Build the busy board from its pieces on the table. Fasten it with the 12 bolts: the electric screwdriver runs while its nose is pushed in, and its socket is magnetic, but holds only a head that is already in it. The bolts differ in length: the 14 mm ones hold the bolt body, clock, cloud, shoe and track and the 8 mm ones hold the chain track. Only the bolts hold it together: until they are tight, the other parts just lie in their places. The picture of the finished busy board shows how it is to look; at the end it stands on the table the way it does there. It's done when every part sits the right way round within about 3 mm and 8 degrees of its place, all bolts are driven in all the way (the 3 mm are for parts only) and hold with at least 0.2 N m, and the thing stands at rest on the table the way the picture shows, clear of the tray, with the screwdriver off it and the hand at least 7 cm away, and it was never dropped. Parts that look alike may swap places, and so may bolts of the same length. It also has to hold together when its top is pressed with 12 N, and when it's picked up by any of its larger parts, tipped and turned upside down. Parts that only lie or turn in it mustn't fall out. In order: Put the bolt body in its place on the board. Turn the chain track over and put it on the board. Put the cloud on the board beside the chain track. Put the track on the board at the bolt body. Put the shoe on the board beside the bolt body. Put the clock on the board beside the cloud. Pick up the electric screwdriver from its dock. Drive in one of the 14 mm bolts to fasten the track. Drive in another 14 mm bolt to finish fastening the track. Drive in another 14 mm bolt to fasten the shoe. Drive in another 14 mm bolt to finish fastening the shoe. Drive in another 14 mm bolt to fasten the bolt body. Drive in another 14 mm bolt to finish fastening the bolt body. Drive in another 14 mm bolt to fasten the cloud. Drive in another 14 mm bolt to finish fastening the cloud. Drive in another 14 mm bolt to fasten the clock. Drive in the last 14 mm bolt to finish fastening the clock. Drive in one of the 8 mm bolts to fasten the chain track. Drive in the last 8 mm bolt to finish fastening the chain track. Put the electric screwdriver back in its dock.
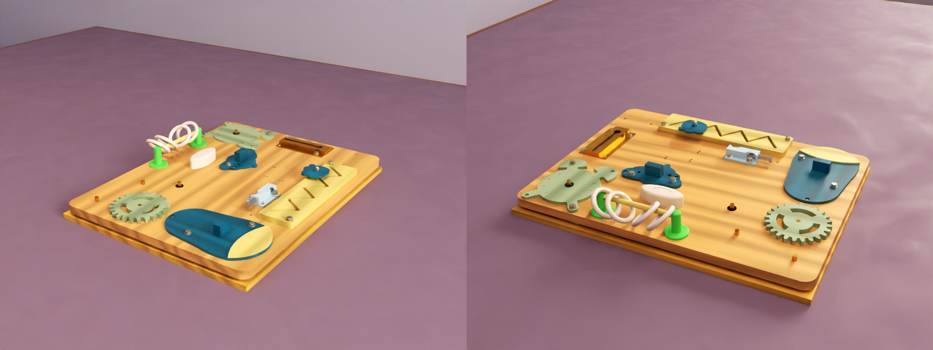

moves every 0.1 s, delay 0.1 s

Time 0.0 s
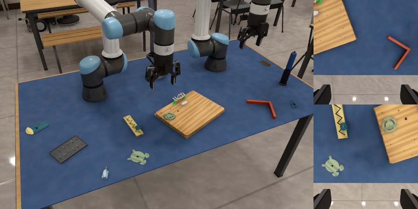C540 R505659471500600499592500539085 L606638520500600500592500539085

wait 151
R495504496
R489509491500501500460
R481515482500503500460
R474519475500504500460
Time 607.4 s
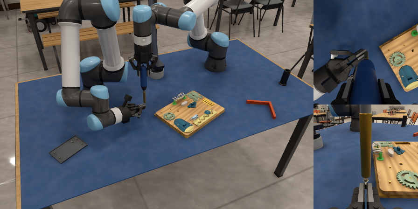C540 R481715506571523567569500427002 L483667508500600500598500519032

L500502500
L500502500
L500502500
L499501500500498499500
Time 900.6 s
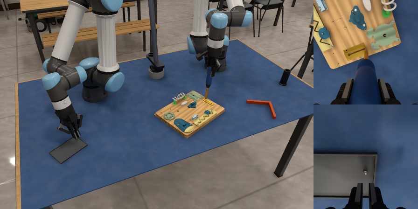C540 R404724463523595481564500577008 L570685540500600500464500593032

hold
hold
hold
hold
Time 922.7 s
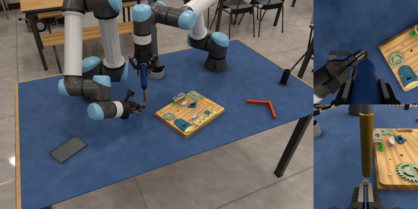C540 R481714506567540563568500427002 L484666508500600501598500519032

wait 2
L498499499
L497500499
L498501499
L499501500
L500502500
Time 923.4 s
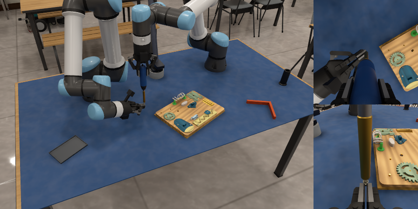C540 R481714506567540563568500427002 L483666508500600501598500519032

L500503500
L500503500
L500503500
L500502500
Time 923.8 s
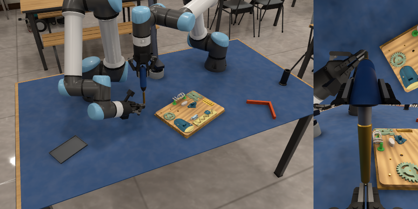C540 R481714506567540563568500427002 L483668508500600500598500519032

hold
L502501501500497501500
L502500501500494501500
L500500501500490500500
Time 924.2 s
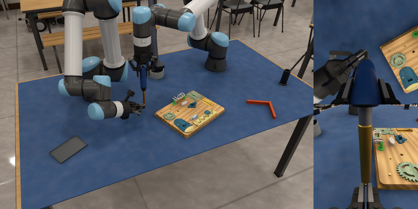C540 R481714506567540563568500427002 L483668508499600500597501522032

L498501500500486499500
L499501500500484500500
L499500497501484500500
L500500497501483500500
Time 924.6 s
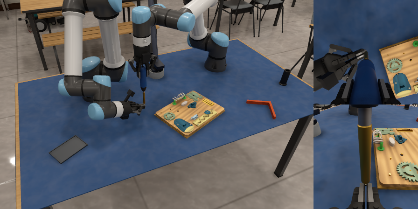C540 R481714506567540563569500427002 L483668508500600500591500542032

L502500499500481501500
L503500500499473501500
R500499500 L501499501499464500500
L500500499500458499500
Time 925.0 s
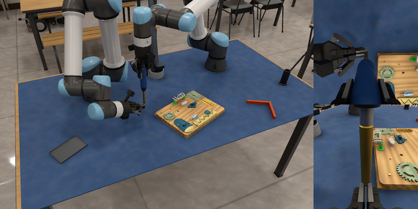C540 R481714506567540563568500427002 L483668508499600501569500572032

L499500499500456499500
L501500499500455500500
L501498501499455500500
L501498501499457500500
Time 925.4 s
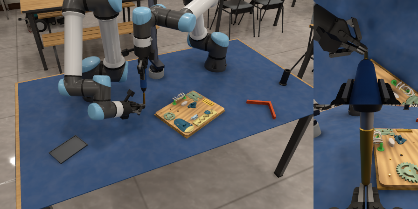C540 R481714506567540563568500427002 L483668507500600501509499600032

L500499499500463499500
L501499500500485500500
L501500499500511500500
L501500501499525500500
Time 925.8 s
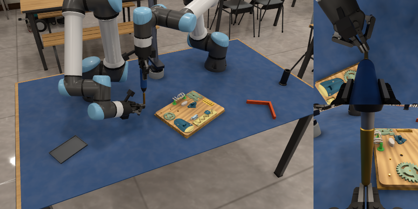C540 R481714506567540563568500427002 L484668508499600501474499597032

R500500500 L499500499500527499500
L499499499500527499500
L498500500500527499500
L500500501499518500500
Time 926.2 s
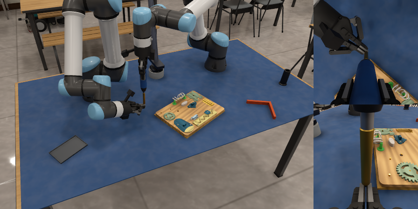C540 R481714506567540563568500427002 L483668507500600501515499599032

L500500501499507500500
L501500500500501500500
hold
hold
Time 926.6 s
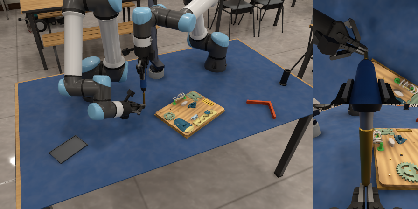C540 R481714506567540563568500427002 L483668508500600500526500597032

hold
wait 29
R500500500501500500514
R500500500501500500510
hold
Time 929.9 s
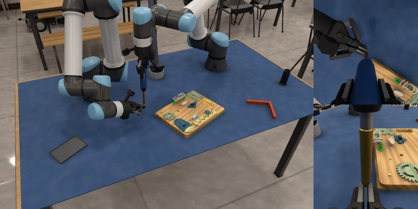C540 R481714506567540563568500427017 L483668508500600500525500597032

hold
R498499498 L499497500
R494497495 L499494499
R490495490 L500493499
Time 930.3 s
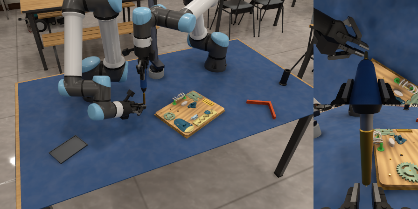C540 R481714506567539563568500427016 L483668508500600500525500597032

R488492486 L501492500
R487492485
R489494488 L500497500
R492496493 L500499500
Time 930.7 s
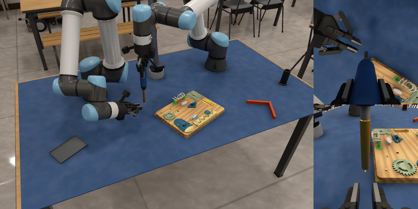C540 R476711501567540563568500427016 L483666507500600500526500597032

R497498497
hold
hold
hold
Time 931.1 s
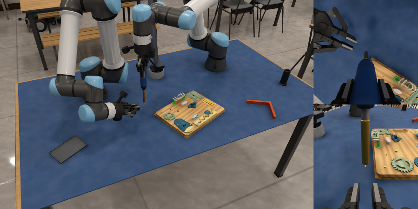C540 R474710499567539563568500427016 L483666507500600500525500597032

hold
hold
hold
hold
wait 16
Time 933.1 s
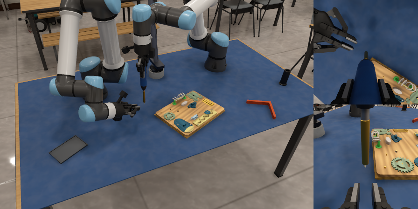C540 R474710499567539563568500427016 L483666507500600500525500597032

hold
hold
hold
hold
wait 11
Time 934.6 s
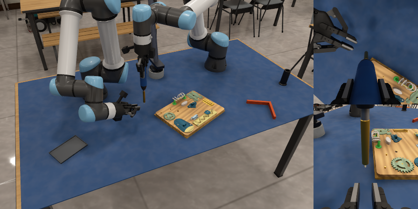C540 R474710499567539563568500427016 L483666507500600500525500597032

hold
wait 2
R499500500 L500498500
R496498497 L502493501
R492495492500500500524 L506489502
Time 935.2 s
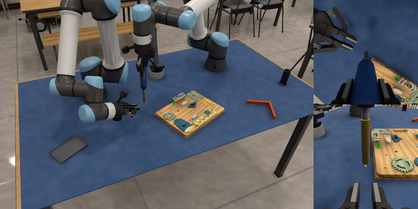C540 R473710498567539563568500427016 L484665508500600500526500597032

R487490486 L519490504500497500500
R482487482 L534494508500494500500
R479486480 L542498510500492500500
R479488482 L546501511500491500500
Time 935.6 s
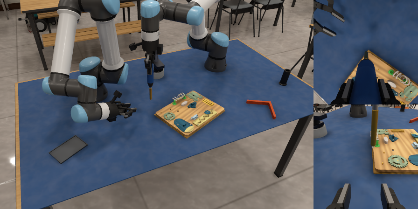C540 R467705492567540563568500427040 L494662510499600500520500598032

R484491486 L548504510501490499500
R490494491 L548503510500490499500
R496498495 L549503511500490499500
L551502511500490500500
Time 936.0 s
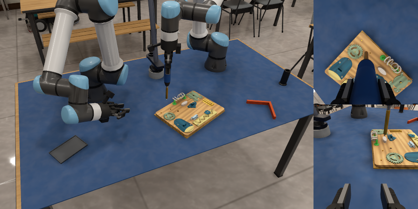C540 R460702487567540563568500427040 L515664514500600500505500600032

R500500501 L550504510500490500500
L550506509500490499500
R500500500 L549506508501490499500
L549506508501490499500
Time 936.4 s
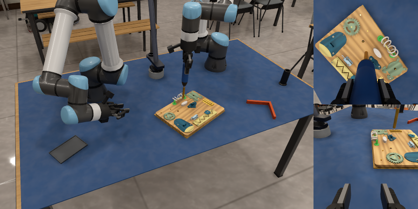C540 R460702487567539563568500427040 L537667518499600500490500599032

L547506511500490499500
L546507512500490499500
L548510510500490499500
L547514509500490499500
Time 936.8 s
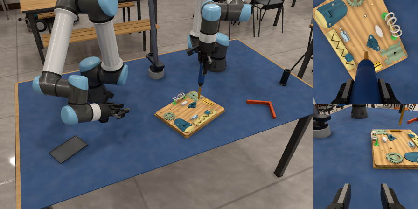C540 R460702487567539563568500427040 L558670522499600500474500597032

L539516508500492499500
L529516505501495499500
L515515503
L506512504500499500500
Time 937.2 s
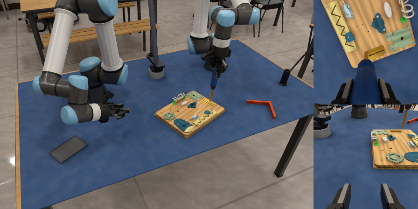C540 R460702487567539563568500427040 L574678524500600501464499593032

L501507502
L499504500
hold
hold
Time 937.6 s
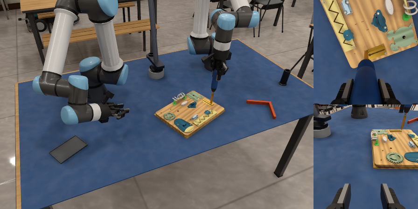C540 R460702487567539563568500427040 L574681525500600500464500593032

L500499500
hold
hold
hold
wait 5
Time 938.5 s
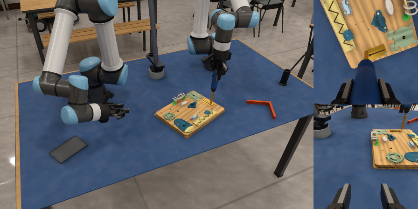C540 R460702487567539563568500427040 L574681525500600500464500593032

hold
hold
hold
hold
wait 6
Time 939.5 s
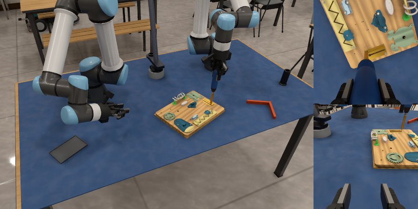C540 R460702487567539563568500427040 L574681525500600500464500593032

hold
hold
hold
hold
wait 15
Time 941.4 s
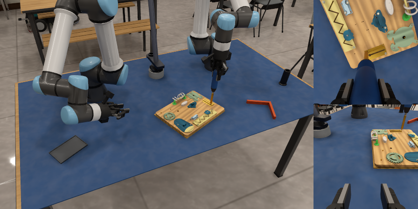C540 R460702487567539563568500427040 L574681525500600500464500593032

hold
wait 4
L499500502
L499500503
L499500502
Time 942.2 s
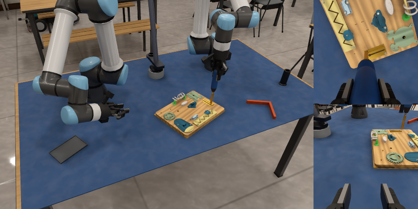C540 R460702487567539563568500427040 L574681525500600500464500593032

L500501500
L500502500
L500503500
L500503500
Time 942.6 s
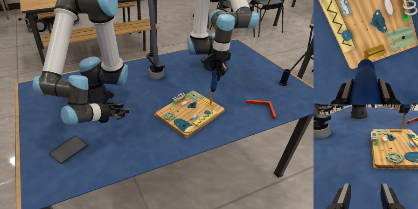C540 R460702487567539563568500427040 L574682526500600500464500593032

L500503500
L500503500
L500503500
L500502500
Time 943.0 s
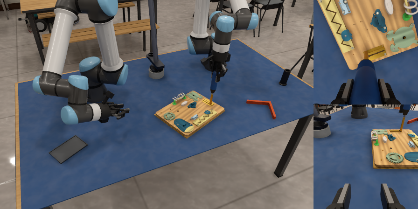C540 R460702487567539563568500427040 L574684526500600500464499593032

L500502500
L500503500
L500503500
L500504500
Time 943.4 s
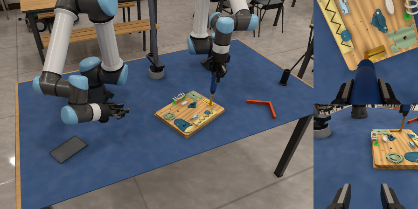C540 R460702487567539563568500427040 L574685526500600500464499593032

L500505500
hold
hold
hold
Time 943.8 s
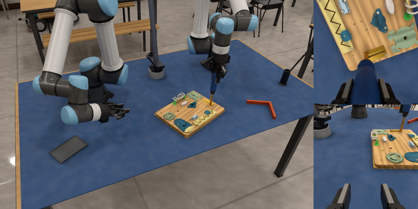C540 R460702487567539563568500427040 L574686526500600501464499593032

hold
hold
L500504501
L500505501
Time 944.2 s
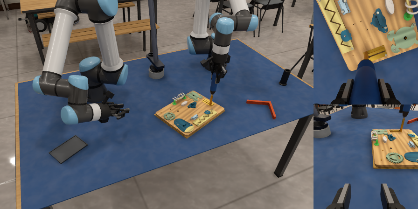C540 R460702487567539563568500427040 L574686526500600501464499593032

hold
hold
L500504500
hold
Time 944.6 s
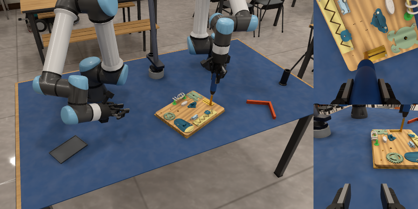C540 R460702487567539563568500427040 L574686526500600500464499593032

L500505500
hold
hold
L500504501
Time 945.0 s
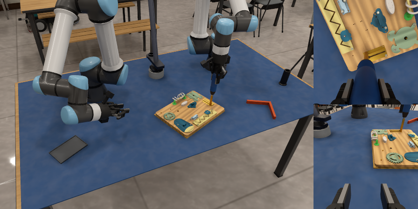C540 R460702487567539563568500427040 L574686526499600501464499593032

hold
hold
L500505500
hold
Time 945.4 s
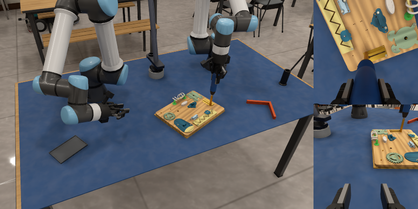C540 R460702487567539563568500427040 L574686526499600500464499593032

hold
hold
hold
L500505501
